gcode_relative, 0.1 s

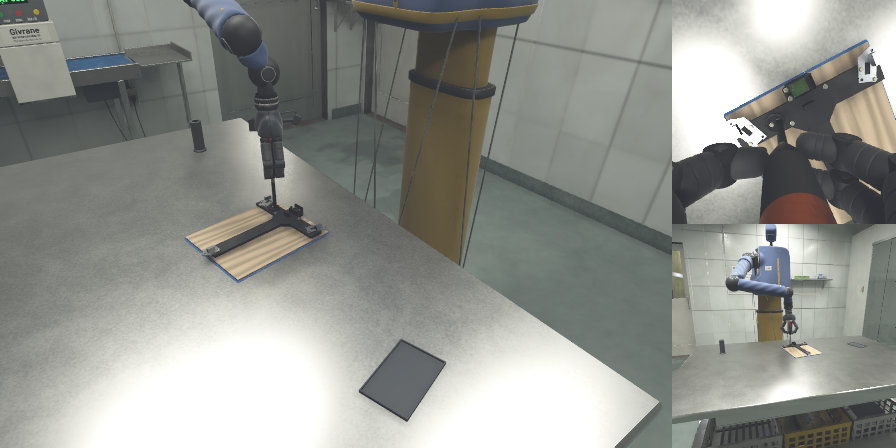R 588 68 130, 3 7 -100, 35 93 8, 20, tips 0 -23 158, 15 18 160, -15 21 160. Base. Camera 1057 1067 669, -47 -70 -54, -83 56 0

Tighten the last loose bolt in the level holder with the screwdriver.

G91 G1 X-0.6 Y-1.8 Z1.4 A0.0 B0.0 C0.0 S4.7
